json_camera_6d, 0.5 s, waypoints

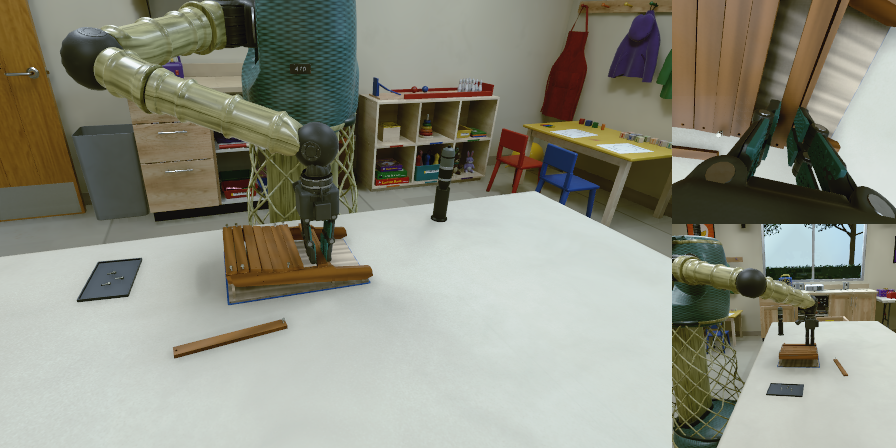R -38 56 879, 0 89 45, 96 -13 25, 20. Base. Camera 517, 2 -89 -45
{"arm": {"position": [-0.038, 0.056, 0.879], "rotation": [-0.284, -0.432, 0.856, 0.959, -0.128, 0.253], "gripper": 0.020}, "base": [0.000, 0.000, 0.000]}

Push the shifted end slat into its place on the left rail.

{"arm": {"position": [-0.040, 0.058, 0.881], "rotation": [-0.285, -0.436, 0.854, 0.959, -0.127, 0.255], "gripper": 0.000}, "base": [0.000, 0.000, 0.000]}
